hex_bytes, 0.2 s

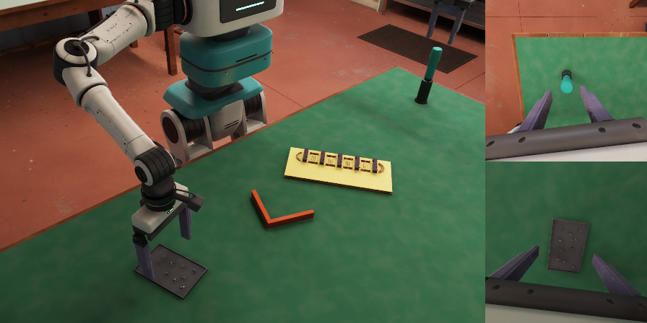R -159 791 638, 0 100 1, -52 1 -85, 122. L 686 600 1426, 0 100 0, 74 0 -68, 64. Base. Camera 854, 1 63 78, 100 -1 0

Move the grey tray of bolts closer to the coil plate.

80D8098538008008000B48008008008008008007F8800800800
